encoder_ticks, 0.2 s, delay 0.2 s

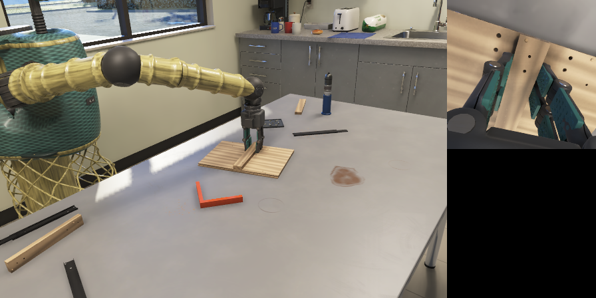R joints 103 17 60 72 111 70 -30, 896 -27 788, 0 0 -100, 98 -20 0, 33. Torso joints 528. Base. Camera 1097 -1289 1374, -23 88 -42, 97 22 -6
3222,2242,2728,2872,3315,2843,1703,33,528,0,0,2048

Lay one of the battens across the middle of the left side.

3222,2242,2728,2871,3315,2843,1703,50,528,0,0,2048
